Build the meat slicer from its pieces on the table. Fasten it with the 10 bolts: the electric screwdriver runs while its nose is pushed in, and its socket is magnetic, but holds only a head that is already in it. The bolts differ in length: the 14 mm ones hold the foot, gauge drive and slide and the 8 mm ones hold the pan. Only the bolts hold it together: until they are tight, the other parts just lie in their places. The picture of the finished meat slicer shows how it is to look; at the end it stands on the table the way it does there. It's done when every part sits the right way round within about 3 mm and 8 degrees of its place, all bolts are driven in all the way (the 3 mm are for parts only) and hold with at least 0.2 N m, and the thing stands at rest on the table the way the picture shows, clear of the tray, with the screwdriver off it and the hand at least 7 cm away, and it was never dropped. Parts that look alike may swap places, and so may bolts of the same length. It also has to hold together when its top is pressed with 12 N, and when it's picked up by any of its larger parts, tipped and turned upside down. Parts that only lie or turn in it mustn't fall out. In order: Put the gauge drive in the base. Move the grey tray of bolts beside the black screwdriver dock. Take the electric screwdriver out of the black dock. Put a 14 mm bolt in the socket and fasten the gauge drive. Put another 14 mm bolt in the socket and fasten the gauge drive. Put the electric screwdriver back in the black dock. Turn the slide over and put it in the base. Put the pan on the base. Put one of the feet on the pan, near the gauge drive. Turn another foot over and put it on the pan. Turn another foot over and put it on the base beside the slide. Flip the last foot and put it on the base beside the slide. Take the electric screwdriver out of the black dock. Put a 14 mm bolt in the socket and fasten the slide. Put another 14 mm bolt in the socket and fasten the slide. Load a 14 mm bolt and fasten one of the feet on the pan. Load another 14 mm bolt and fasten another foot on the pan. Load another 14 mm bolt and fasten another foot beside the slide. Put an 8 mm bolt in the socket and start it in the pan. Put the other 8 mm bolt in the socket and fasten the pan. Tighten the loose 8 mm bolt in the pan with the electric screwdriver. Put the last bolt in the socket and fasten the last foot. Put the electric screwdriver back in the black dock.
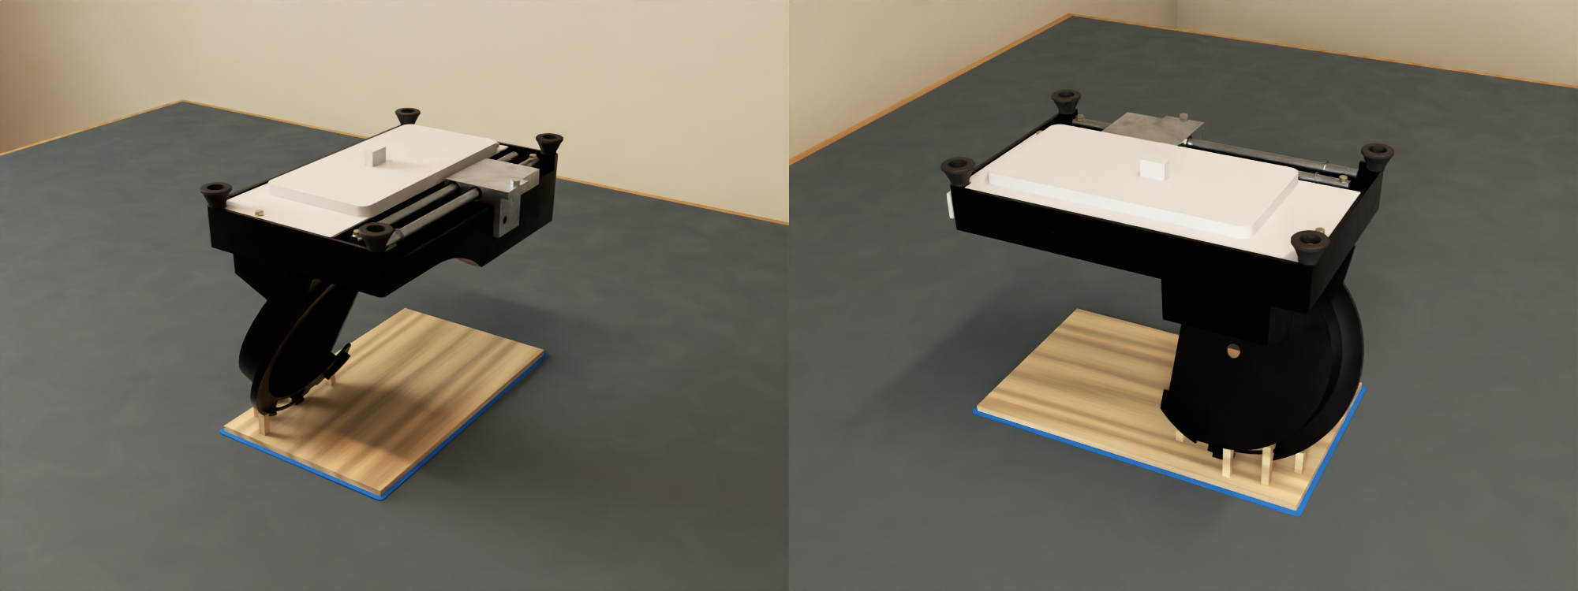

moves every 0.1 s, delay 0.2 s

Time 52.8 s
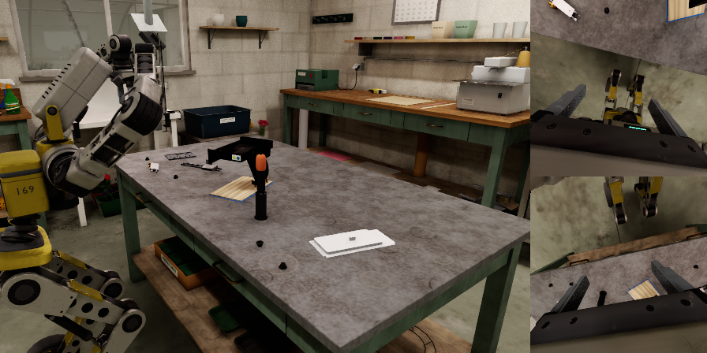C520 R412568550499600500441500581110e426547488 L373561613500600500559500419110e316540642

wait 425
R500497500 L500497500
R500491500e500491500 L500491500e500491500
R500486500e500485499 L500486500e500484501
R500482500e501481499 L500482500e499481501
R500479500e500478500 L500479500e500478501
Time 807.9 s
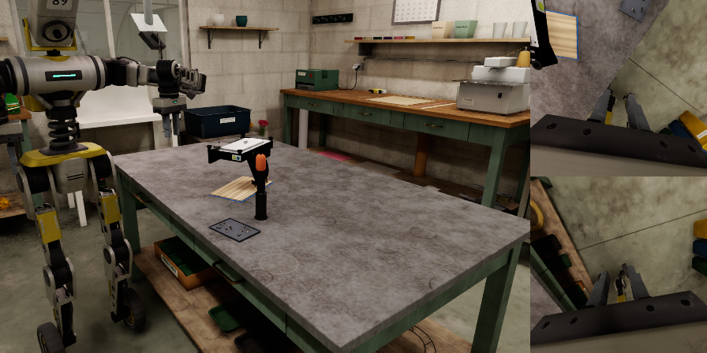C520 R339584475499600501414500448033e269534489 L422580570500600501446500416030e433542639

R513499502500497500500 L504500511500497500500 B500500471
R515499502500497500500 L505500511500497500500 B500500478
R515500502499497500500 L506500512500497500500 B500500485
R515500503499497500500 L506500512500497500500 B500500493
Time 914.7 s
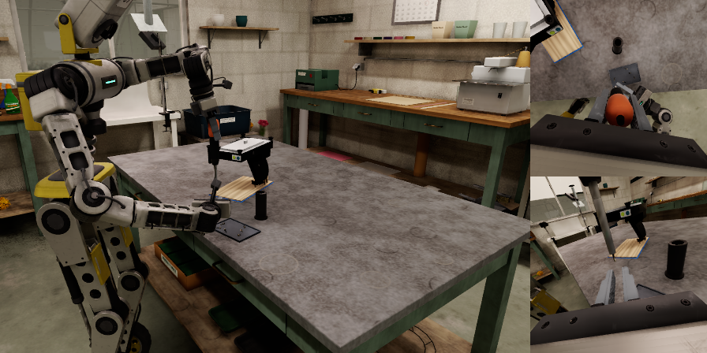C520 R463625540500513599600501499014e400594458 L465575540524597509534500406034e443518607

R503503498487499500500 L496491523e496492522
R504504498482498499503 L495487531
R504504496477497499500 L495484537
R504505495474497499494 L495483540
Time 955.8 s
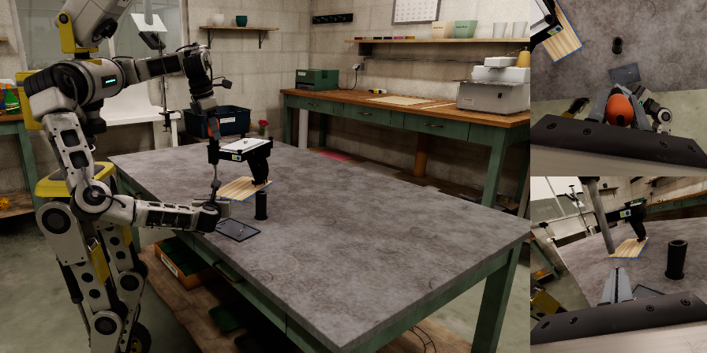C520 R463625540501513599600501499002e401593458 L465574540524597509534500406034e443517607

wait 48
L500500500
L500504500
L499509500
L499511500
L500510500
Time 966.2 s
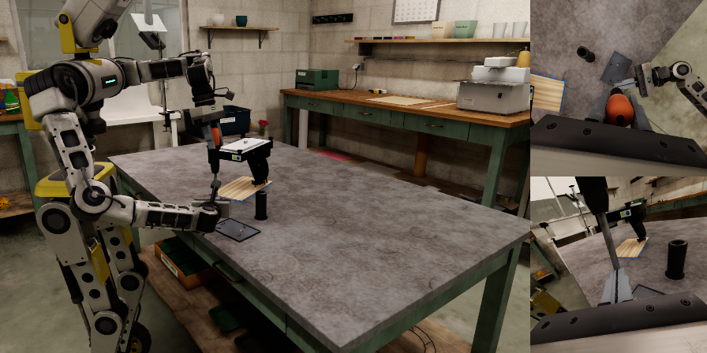C520 R463625540501513599600501499002e400593458 L465582539522597488455500411034e442523616

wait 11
R500500500500500500515
R500500500500500500513
hold
hold
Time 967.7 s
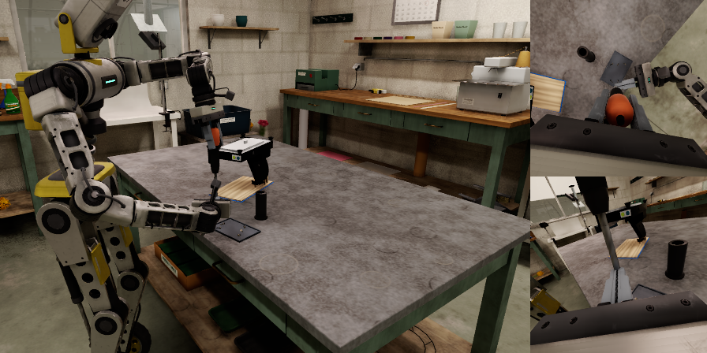C520 R463625540501513599600501499013e400593458 L465582539522597489455500411034e443523616

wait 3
L500498500
L500497500
L500494500
L500491500
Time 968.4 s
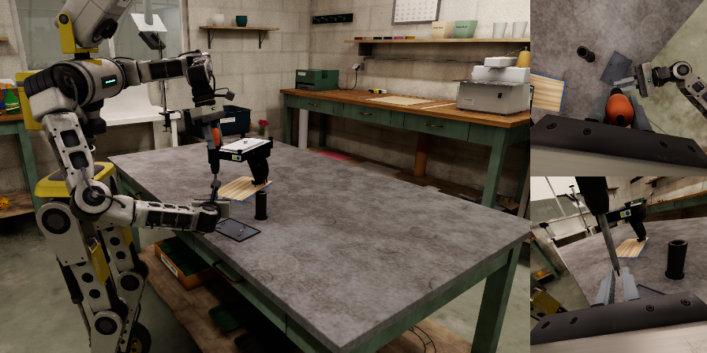C520 R463625540501513599600501499015e400593458 L465582539522597488455500411034e443523616

L500489500
L500488500
L500489500
L500491500
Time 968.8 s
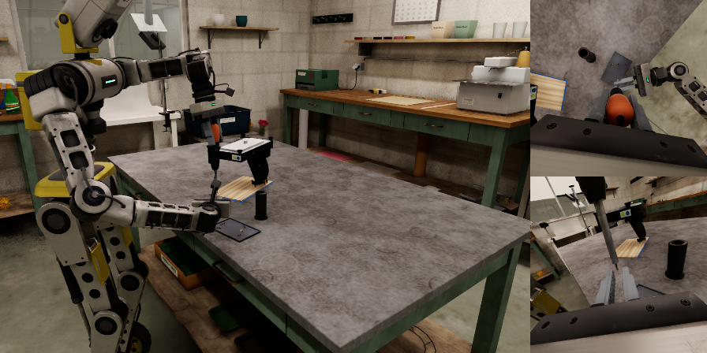C520 R463625540501513599600501499015e400593458 L465578539522597488455500411034e442522616

L500494500
hold
hold
hold
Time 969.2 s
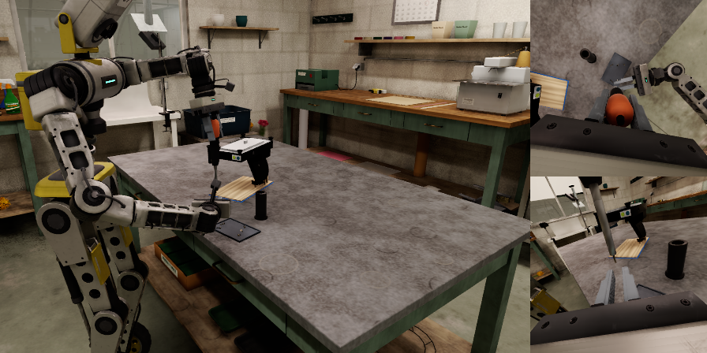C520 R463625540501513599600501499015e400593458 L465575539522597488455500411034e442520616

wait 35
R500500501498498499500 L500498504500498500500
R499501501495495499500 L501495508500496500500
R500502500490491499500 L504491516500493500500
R500504499485488498503 L507487524500491500500e494490517
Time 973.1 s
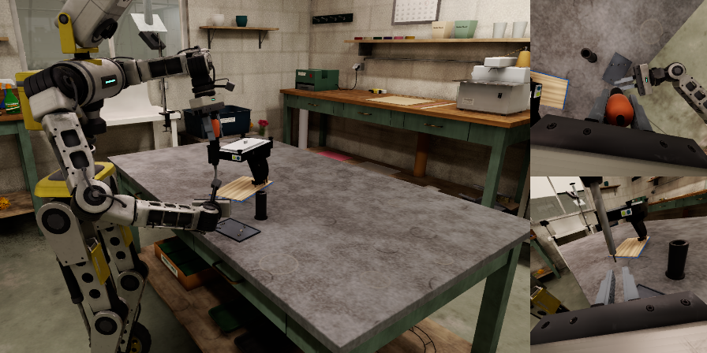C520 R463625540499515599600500501015e401593458 L465575540522597489457500410034e442520617

R500504499481484497500 L509483533500488500500
R500505499479481496496 L510481538501485500500
R501505498479480494500 L510480539501485500500
R502504497480480493500 L509480539500485500500
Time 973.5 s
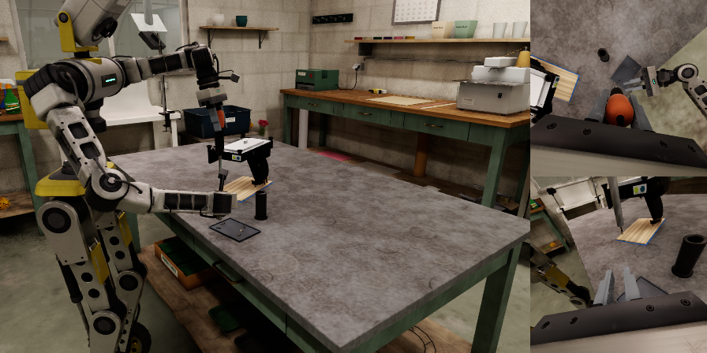C520 R463627540480538590597499523018e411587458 L468569552524597493472500404034e439517624

R503503497481479491500 L509480539500485499500
R503503497482478490500 L511480539500485499500
R504503496484478489500e524480518 L512480539500485500500e485491519
R504503496486478488500 L511479539500484500500
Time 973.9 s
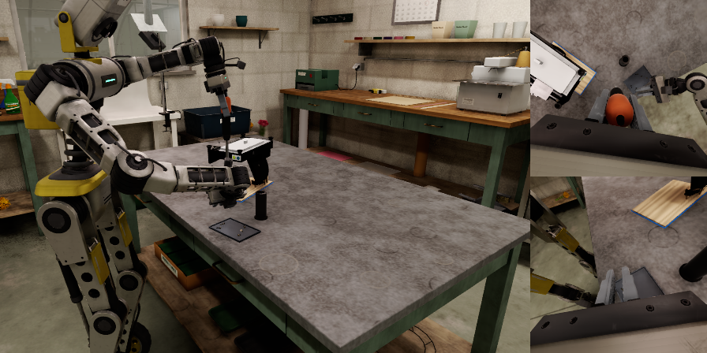C520 R464629539461566565585499552014e424578464 L473560569525597499495500400034e434514635

R505502496488477488503 L510479539500484500500
R506501497489476487500 L510479537500485500500
R507501497490476487500 L509485533500487500500
R507501498492475487495 L507491527500489500500
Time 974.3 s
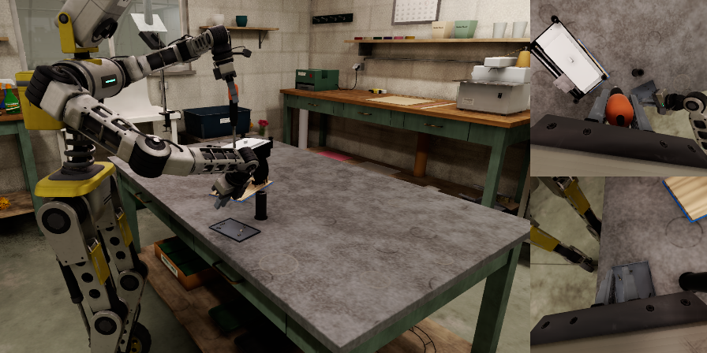C520 R466630537458584535562499579017e433570473 L478552586525597505519500402034e427511644

R507501498494474487500 L505498518501492500500
R508500498496474487500 L503503510501496500500
R509500499498474488500 L501505504
R509500500499473489500e505490504 L500505501
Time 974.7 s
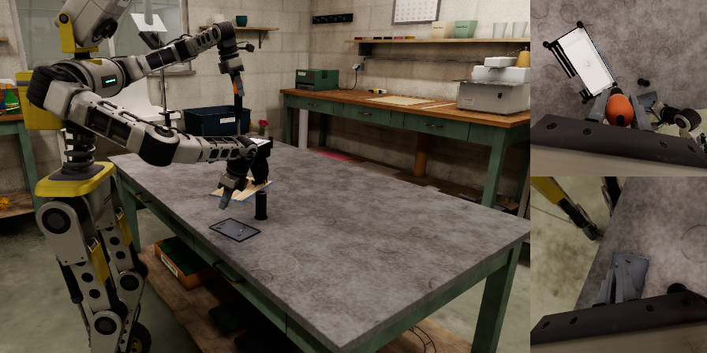C520 R469631536467594510527499596012e437565479 L481549597523597509533500406034e424511647

R508499500500472490500
R508499500501473491503 L500500499
R509500501501473492500 L500499499500499500500
R509500502502472493496
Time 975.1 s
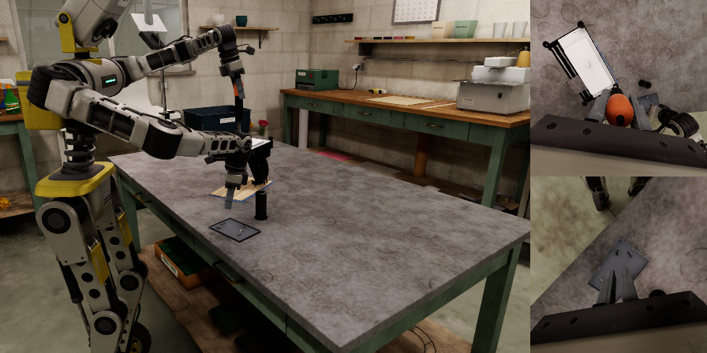C520 R473630536482598498485499599012e439562481 L481551597524597509533500406034e424512648

R508500503503471494500
R508500501503471496500
R508499501502471497500
R508499502502471497500
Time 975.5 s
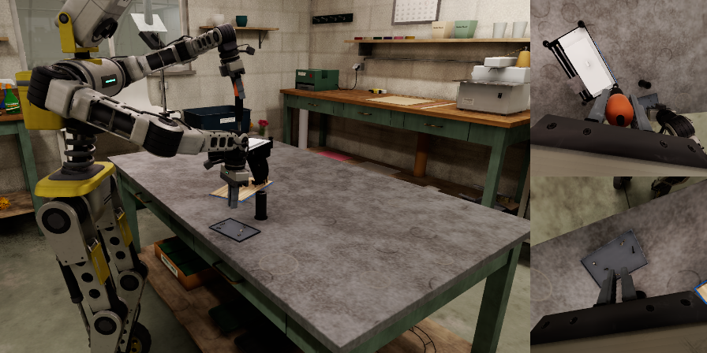C520 R476631537493600497445499583010e440560481 L481551597524597509534500406034e424512648

R508499503502470498500e503494501
R507498503502470499500 Le498497501
R507498503502471499500
R507499502501471499500
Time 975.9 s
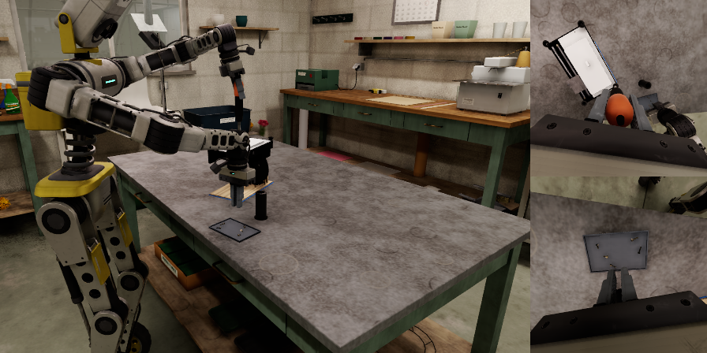C520 R480630537498600498414499550010e440559481 L481551597523597509534500406034e424512648

R506500501501471500500
R506499502501471500500
R506499502500474500500
R505499502500477500500
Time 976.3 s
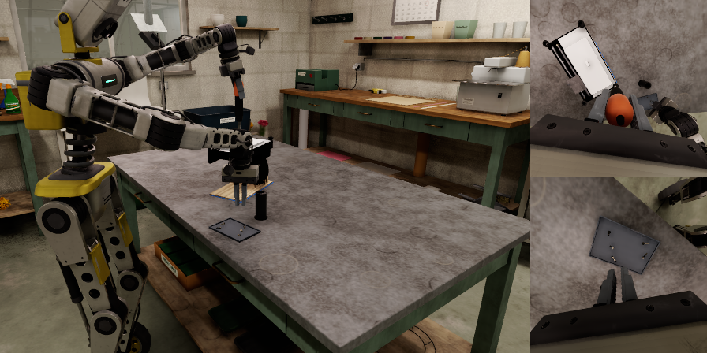C520 R483630538499600500400499508010e441557483 L481551597523597509534500406034e424511648

R503500501500483500500
R502500500500490500500
hold
R500500500500499499500
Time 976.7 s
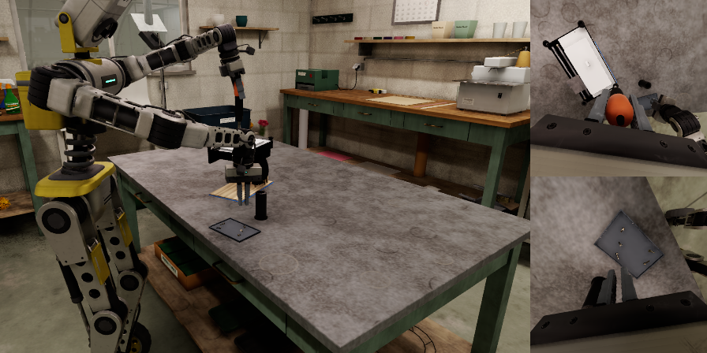C520 R485630539499600500403499478010e441557485 L481551597523597509534500406034e424511648

hold
R500500500500500500500
hold
hold
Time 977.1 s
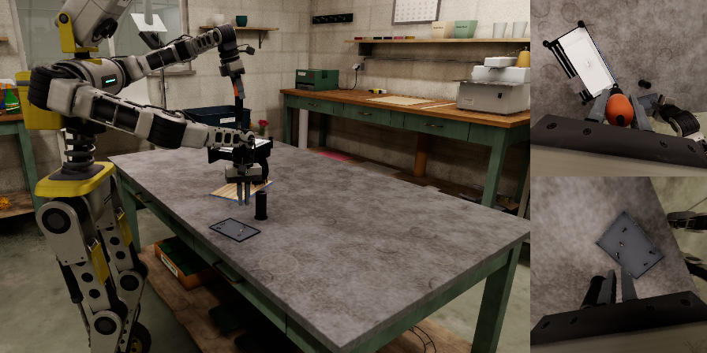C520 R485630539500600500403500475010e441557485 L481551597523597509534500406034e424511648

hold
hold
hold
hold
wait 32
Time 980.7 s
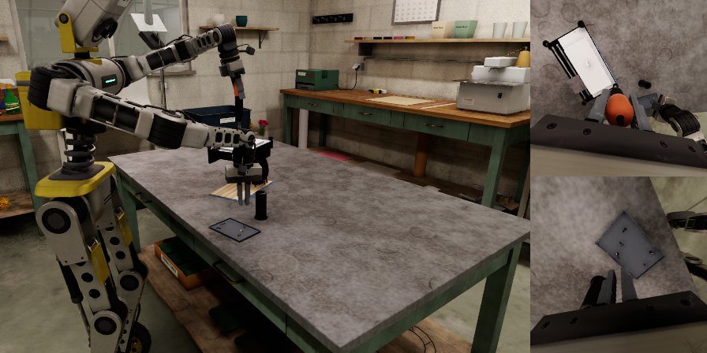C520 R485630539500600500403500475010e441557485 L481551597523597509534500406034e424511648

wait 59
R500507500 L500503500
R499516500 L500507499
R499526500 L500509499
R500532500501499500500 L500509499
R500530500 L499506500
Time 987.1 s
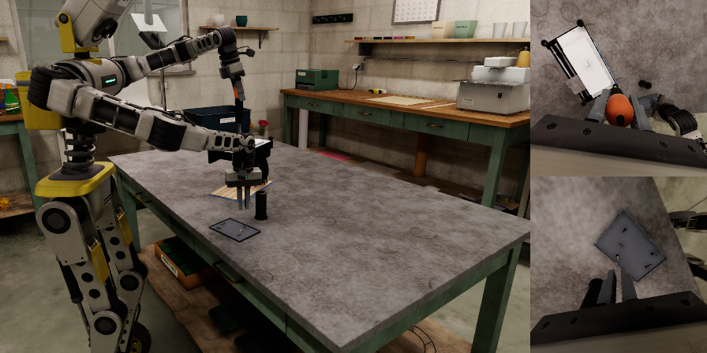C520 R485634539499600500403499475010e441558486 L481553597524597509534500406034e424512648

R500524501 L500503500
R500516501 L500501499
R500510500 L500502499
R501505499
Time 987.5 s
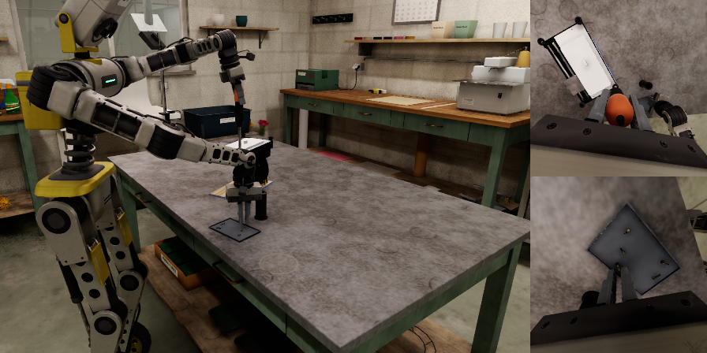C520 R485647540499600501403499475010e438565491 L481556597523597509534500406034e424513648

R500503500 L500501500
hold
hold
R500502501500500500503
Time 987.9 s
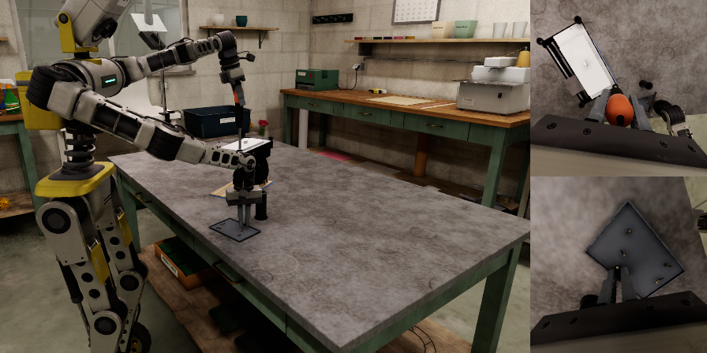C520 R485648539499600501403500475010e437566493 L481557597524597509534500406034e424514648

R500502501500500500503
R500502501500500500496
hold
hold
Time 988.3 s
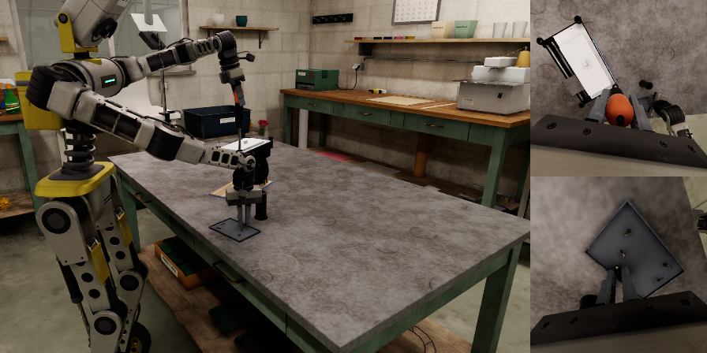C520 R485648539500600501403500475005e437566493 L481557597524597509534500406034e424514648

R498502499e501497498
R497501498
R495501497
R494501495
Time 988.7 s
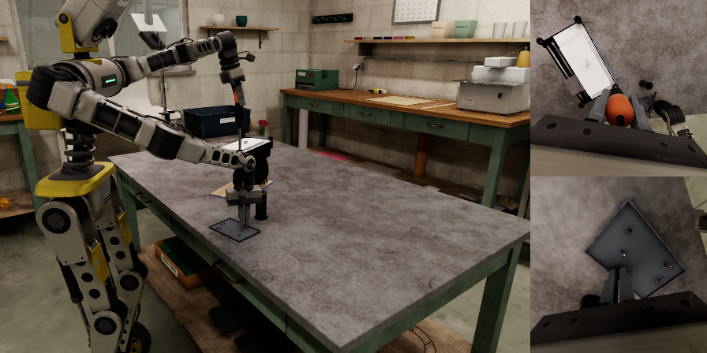C520 R485648539500600501403500475006e438565493 L481557597524597509534500406034e424514648

R494501494
R495501495
R496500497
R497500497
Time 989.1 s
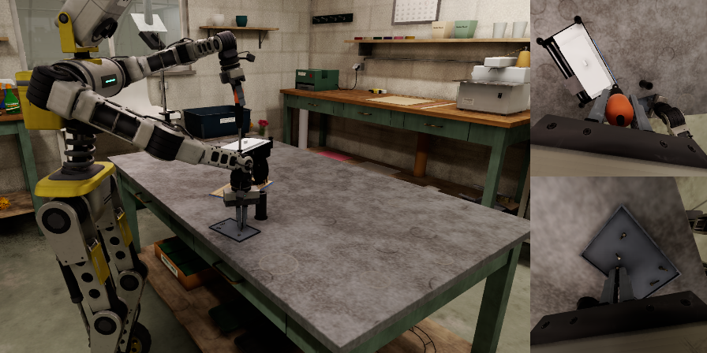C520 R483649538500600501403500475005e438565489 L481557597524597509534500406034e424514648

R498500498
R499500500500500500505
R500499500
R500497500
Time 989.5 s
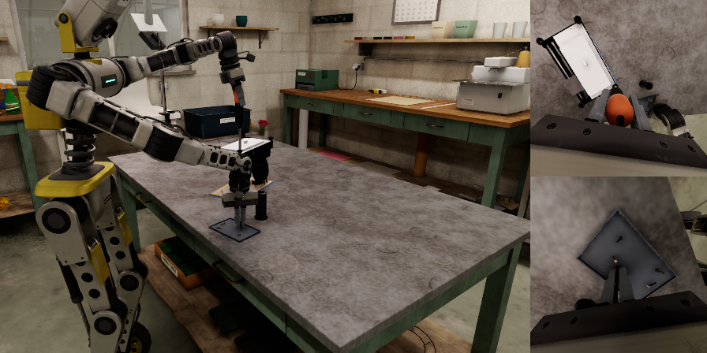C520 R482649537499600501403500475005e438565487 L481557597523597509534500406034e424514648

R500488500
R501479500
R501470500
R500465501
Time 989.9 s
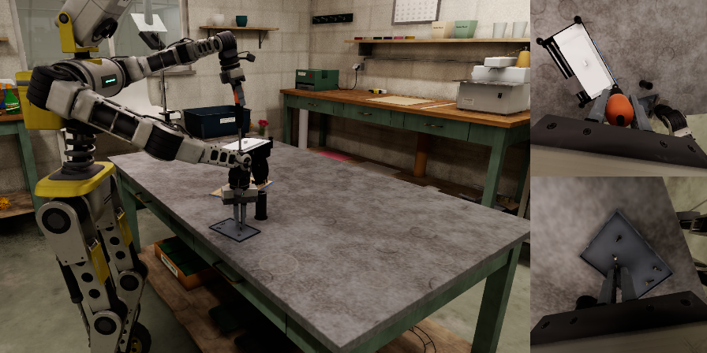C520 R482645537500600501403500475010e438564486 L481557597523597509534500406034e424514648

R500469501
R499477500
R499487500
R500495500
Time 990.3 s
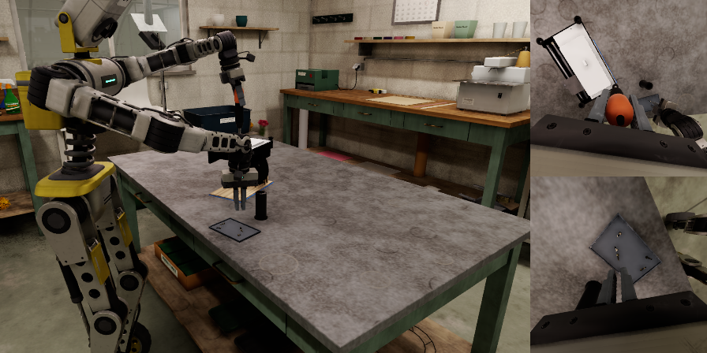C520 R482632537500600501403500475010e441558481 L481557597524597509534500406034e424514648

hold
hold
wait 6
L500500500
L499501500
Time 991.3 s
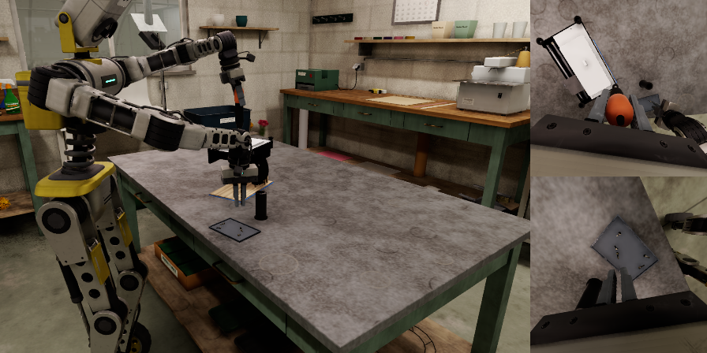C520 R482630537499600501403500475010e441557480 L481557597523597509534500406034e424514648

L499501500
L500501500
L500501500
L500501500
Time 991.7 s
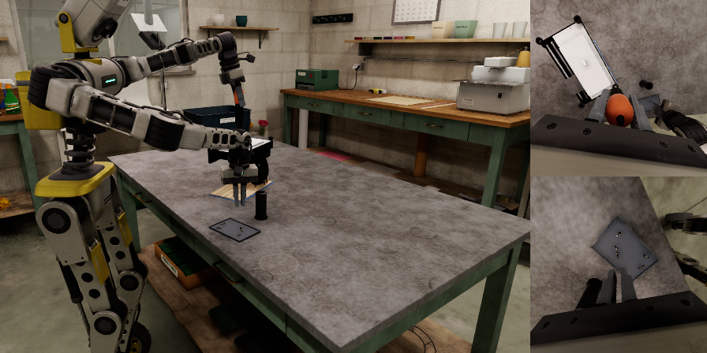C520 R482630537499600501403500475010e441557480 L481558597524597509534500406034e424514649

L500501500
L500501500
hold
hold
hold
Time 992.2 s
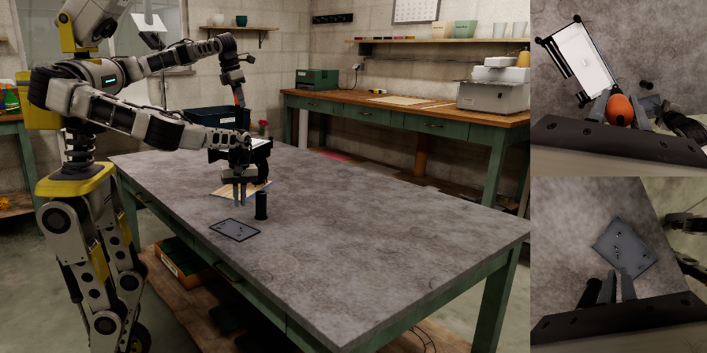C520 R482629537499600501403500475010e441557480 L481558597523597509534500406034e424515649

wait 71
R500501500
R500506500500501500500
R501513501500502500500 L500502500
R501522501500504500500 L501504500
R501530501499506500500e497511512 L501506500
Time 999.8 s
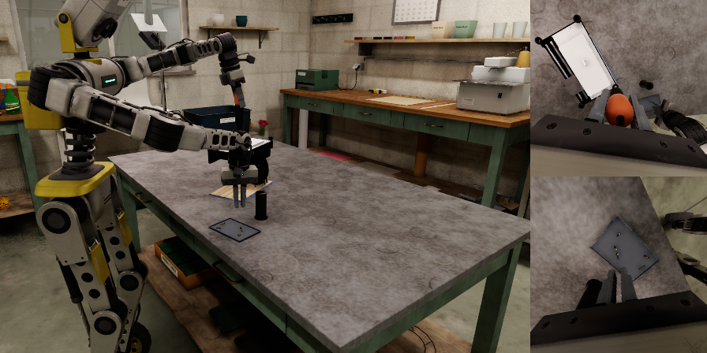C520 R482631537499600501403499476010e441557481 L481558597524597509534500406034e424515649

R501531500499505500500
R502526500500503500500 L500505500
R500520500
R500514500
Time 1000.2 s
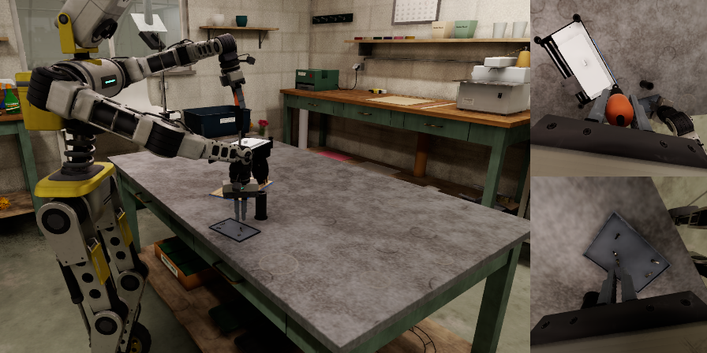C520 R483643537499600500401499483010e439562486 L481559597523597509534501406034e425515648

R500509499
R501505500
R501503500
R500502500500501500503
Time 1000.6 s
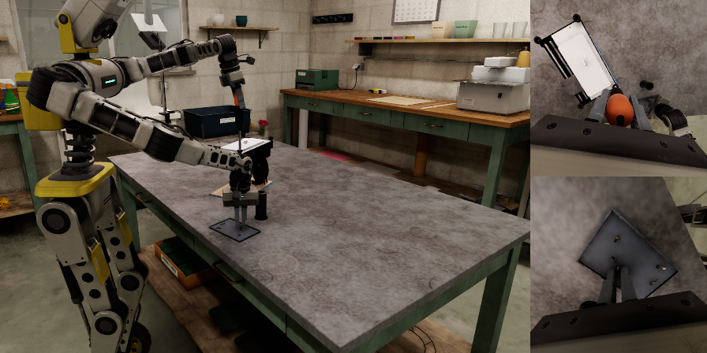C520 R483649537499600500401499484010e438566488 L481559597524597509534501406034e424515649

R500501500500501500503
R501501500500500500496
hold
hold
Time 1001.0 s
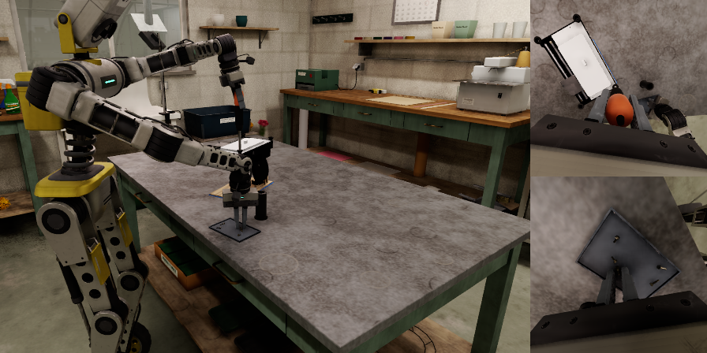C520 R483649537499600500401499484006e438566489 L481559597524597509534501406034e424515649

hold
R500501500 L501504501
hold
R500501499 L500504500
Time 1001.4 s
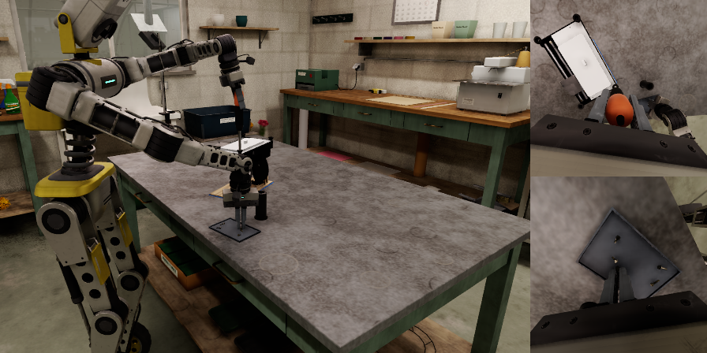C520 R483649537499600500401499484005e438566489 L481560597524597509534501406034e424515649

R500501498
R500501497500500500504 L501504500
R500501497500500500504
R500501498500500500495 L500504500
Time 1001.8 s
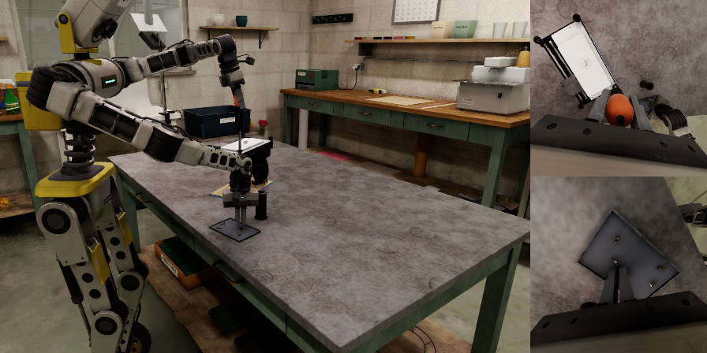C520 R483649537499600500401499484005e438566488 L481560597524597509534500406034e424515649

hold
L500504501
hold
hold
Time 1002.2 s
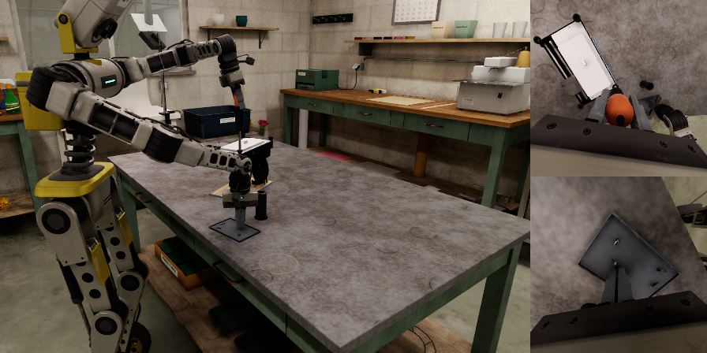C520 R482649536500600500401500484002e438566487 L481560597524597509534501406034e424515649

L501504500
hold
hold
hold
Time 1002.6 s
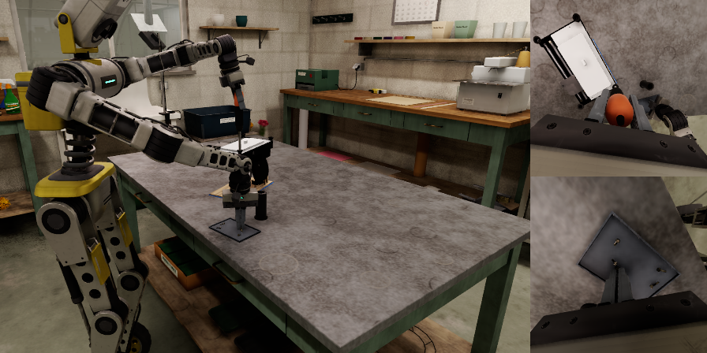C520 R482649536500600500401500484002e438566487 L481560597524597509534500406034e424516649

hold
L501504500
hold
hold
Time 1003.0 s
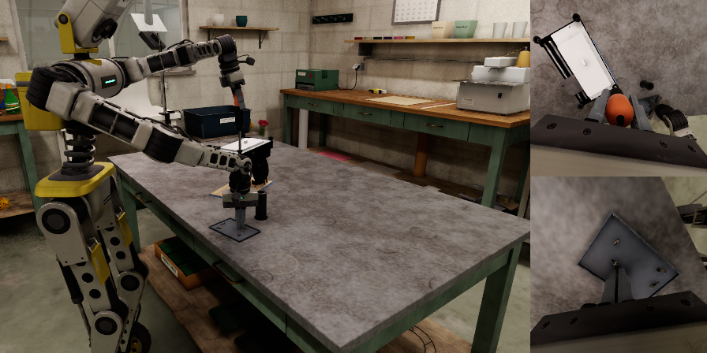C520 R482649536500600500401500484002e438566487 L481560597524597509534501406034e424516649

hold
L500504500
hold
L501504500
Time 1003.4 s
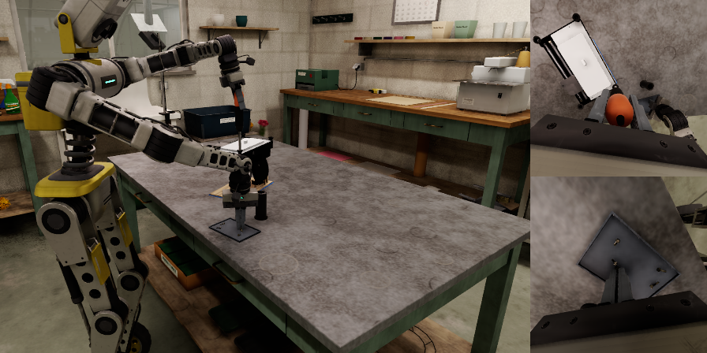C520 R482649536500600500401500484002e438566487 L481560597524597509534501406034e425516649

hold
hold
hold
L501504500
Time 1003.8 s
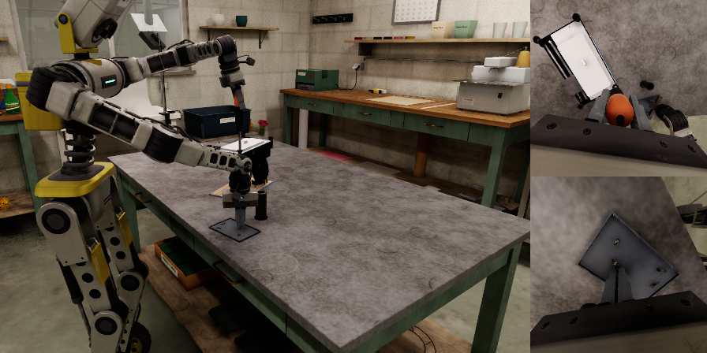C520 R482649536500600500401500484002e438566487 L481560597524597509534501406034e425516649

hold
hold
L500504501
hold
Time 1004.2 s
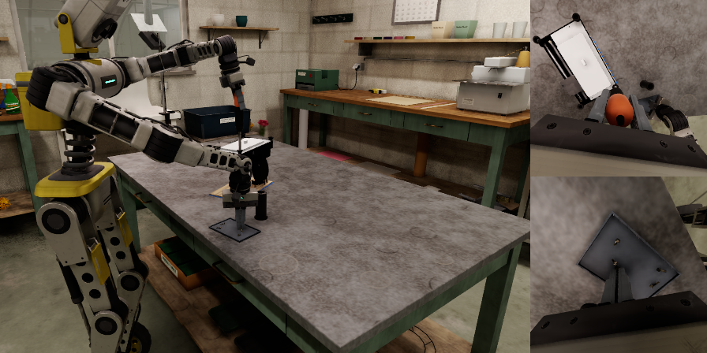C520 R482649536500600500401500484002e438566487 L481560597524597509534501406034e425516649

hold
hold
L501504500
hold
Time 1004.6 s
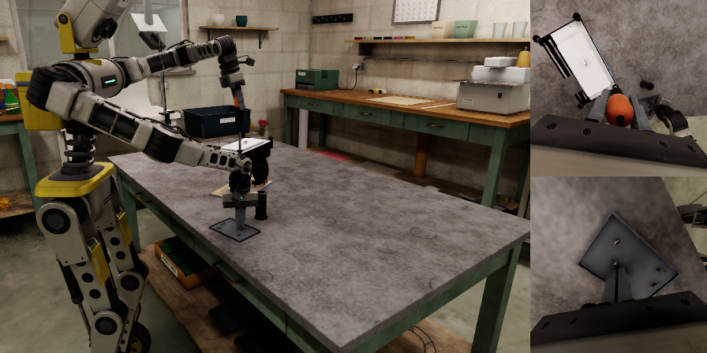C520 R482649536500600500401500484002e438566487 L481561597524597509535500406034e424516649

hold
hold
hold
hold
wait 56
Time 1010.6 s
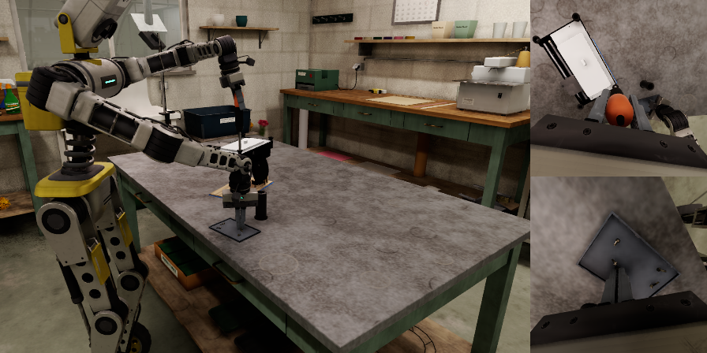C520 R482649536500600500401500484002e438566487 L481561597524597509534500406034e424516649

hold
hold
hold
R501500500
